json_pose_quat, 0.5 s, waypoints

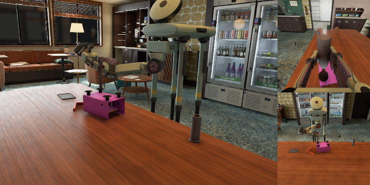R 714 53 261, -6 94 -33, 100 6 1, 31. Base. Camera 1324 1181 419, -61 -76 -24, -78 62 2
{"arm": {"position": [0.714, 0.053, 0.261], "rotation": [0.417, -0.556, -0.598, -0.399], "gripper": 0.031}, "base": [0.000, 0.000, 0.000]}

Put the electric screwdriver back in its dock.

{"arm": {"position": [0.716, 0.057, 0.279], "rotation": [0.417, -0.559, -0.599, -0.393], "gripper": 0.000}}
